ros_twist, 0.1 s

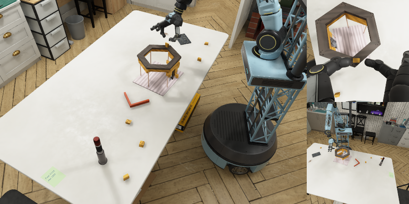R 675 -110 255, 32 34 -88, 77 -63 4, 36, tips 0 -31 157, 30 124 157, 0 28 160, -30 124 157. Base. Camera 581 1306 1154, 9 -67 -73, -99 -13 0

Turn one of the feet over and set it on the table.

twist: {linear: {x: 0.004, y: -0.001, z: -0.024}, angular: {x: -0.47, y: 0.33, z: -0.01}}
gripper: {position: 0.036}
thumb: {thumb_x: 0.000, thumb_y: 0.000, thumb_z: 0.000}
index: {index_x: 0.000, index_y: 0.000, index_z: 0.000}
middle: {middle_x: 0.000, middle_y: 0.000, middle_z: 0.000}
ring: {ring_x: 0.000, ring_y: 0.000, ring_z: 0.000}
cmd_vel: {linear: {x: 0.000, y: 0.000}, angular: {z: 0.00}}
